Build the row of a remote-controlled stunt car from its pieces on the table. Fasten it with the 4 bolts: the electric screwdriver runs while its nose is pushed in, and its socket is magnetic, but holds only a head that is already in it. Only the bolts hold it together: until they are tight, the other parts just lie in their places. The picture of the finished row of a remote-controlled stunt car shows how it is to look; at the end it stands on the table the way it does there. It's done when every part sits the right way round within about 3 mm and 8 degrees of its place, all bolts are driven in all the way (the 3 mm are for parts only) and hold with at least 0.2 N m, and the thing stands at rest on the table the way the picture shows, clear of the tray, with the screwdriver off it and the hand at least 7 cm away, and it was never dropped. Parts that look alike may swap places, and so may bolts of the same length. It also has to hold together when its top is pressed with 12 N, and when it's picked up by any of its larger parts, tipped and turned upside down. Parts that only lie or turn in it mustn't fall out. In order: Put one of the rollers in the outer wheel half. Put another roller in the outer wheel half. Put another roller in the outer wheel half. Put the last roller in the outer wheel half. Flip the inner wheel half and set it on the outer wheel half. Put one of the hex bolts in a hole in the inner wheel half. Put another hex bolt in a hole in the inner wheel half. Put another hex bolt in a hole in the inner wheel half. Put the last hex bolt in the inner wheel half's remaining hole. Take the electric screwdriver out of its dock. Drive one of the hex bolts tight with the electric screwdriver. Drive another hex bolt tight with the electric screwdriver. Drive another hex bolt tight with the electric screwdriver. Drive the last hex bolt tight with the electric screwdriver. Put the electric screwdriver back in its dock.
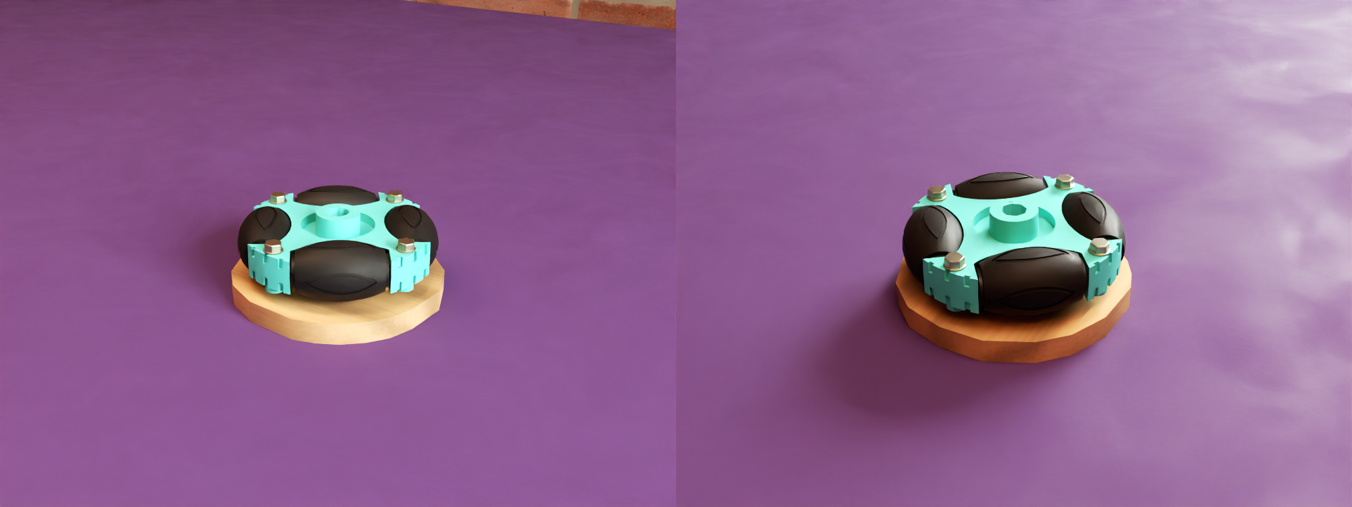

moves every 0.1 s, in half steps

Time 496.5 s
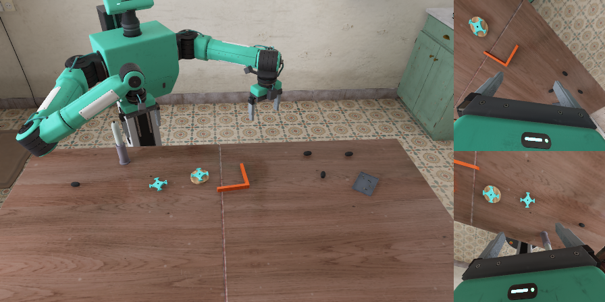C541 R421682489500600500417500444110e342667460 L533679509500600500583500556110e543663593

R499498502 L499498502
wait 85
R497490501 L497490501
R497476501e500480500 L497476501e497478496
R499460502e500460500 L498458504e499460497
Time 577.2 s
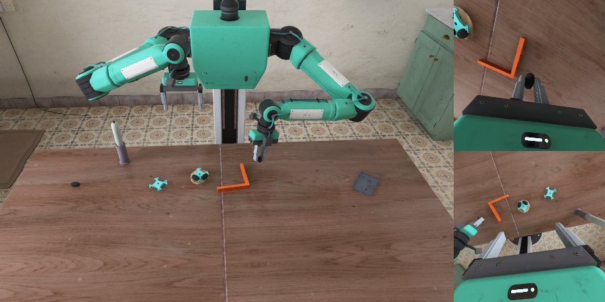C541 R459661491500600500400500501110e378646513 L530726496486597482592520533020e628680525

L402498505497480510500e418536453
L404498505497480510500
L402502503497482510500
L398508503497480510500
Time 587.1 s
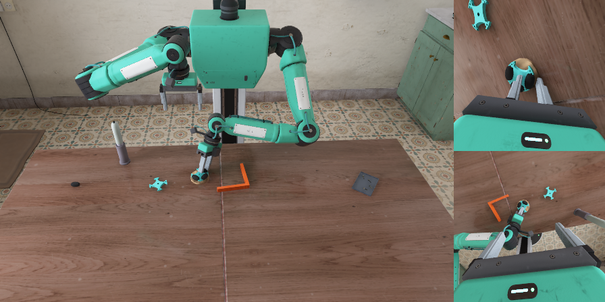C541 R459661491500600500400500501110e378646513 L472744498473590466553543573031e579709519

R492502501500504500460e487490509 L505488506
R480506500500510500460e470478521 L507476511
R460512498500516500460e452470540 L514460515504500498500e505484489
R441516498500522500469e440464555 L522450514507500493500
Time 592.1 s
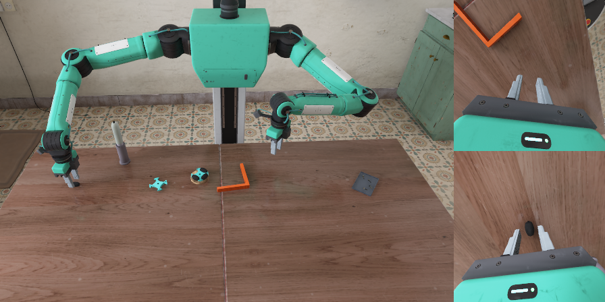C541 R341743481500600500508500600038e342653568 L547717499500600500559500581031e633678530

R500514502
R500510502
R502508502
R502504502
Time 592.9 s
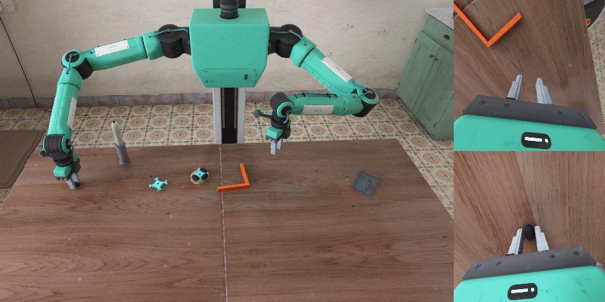C541 R341747481500600500508500600020e343654567 L547717499500600500559500581031e633678530

hold
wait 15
R502494502
R502482502500502500500
R504470502498506500500
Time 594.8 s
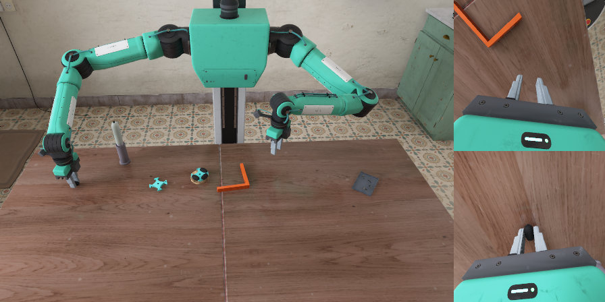C541 R341745481500600500509500600019e342654567 L547717499500600500559500581031e633678530

R506466501498516498500
R513468505497526494500
R525468505497534492500
R539468506497538492500
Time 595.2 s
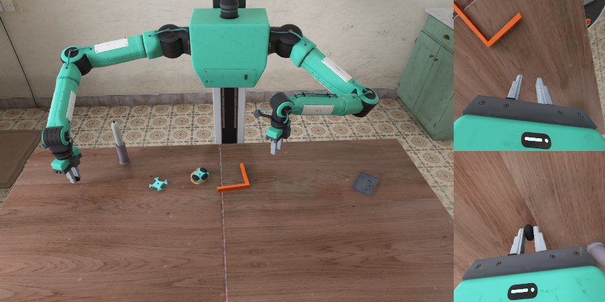C541 R344739481503600498525501597019e341652570 L547717499500600500559500581031e633678530

R551470508499538492500
R562474511499538490500
R572476512499538490500
R580478513499538490500
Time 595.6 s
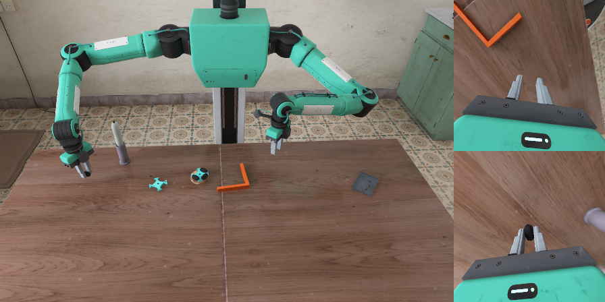C541 R358734483509599495554499584019e340650574 L547717499500600500559500581031e633678530

R590480512501538490500
R598480513501538490500
R602480511501538490500
R602482513501536490500
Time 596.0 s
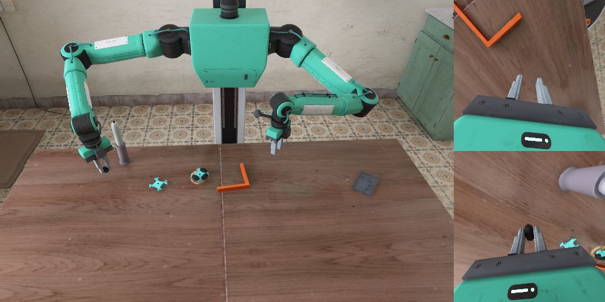C541 R378730486514599492575494566019e340649575 L547717499500600500559500581031e633678530

R606482514501536490500
R606484514503534490500e504504479
R608488516503534490500
R608492514503534490500
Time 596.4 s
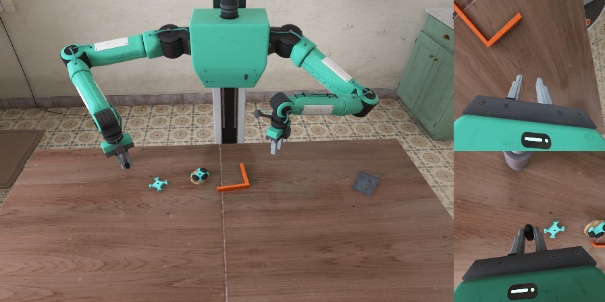C541 R400728489519598489588488545019e341650571 L547717499500600500559500581031e633678530

R608496514503534490500
R604496513503534490500
R602498513505534489500
R604500515505534487500
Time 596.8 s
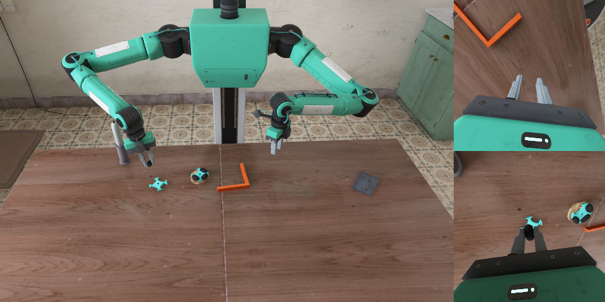C541 R422727491523596487595480522019e344655563 L547717499500600500559500581031e633678530

R604504517505534487500e522526447
R605506519505536487500
R600508517507536487500 L502498502
R594512516506536485500
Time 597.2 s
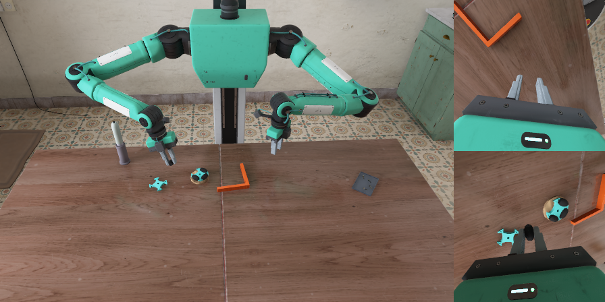C541 R443729494528595484596471496019e349662553 L547717499500600500559500581031e633679530

R582516511506536485500
R574518510508538485500
R564520511508538485500
R554520512508536485500
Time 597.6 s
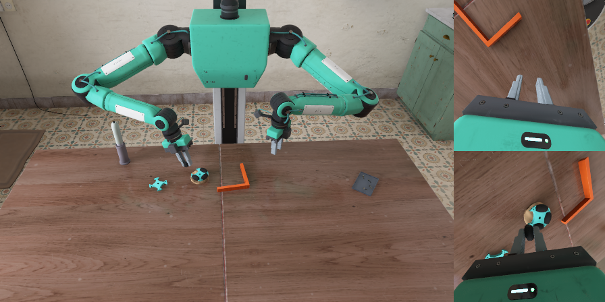C541 R458733496534592481587462470019e355671545 L547717499500600500559500581031e633678530

R541522510508534485500
R531524507509534487500e515528494
R519524504507528489500
R510524503505520491500
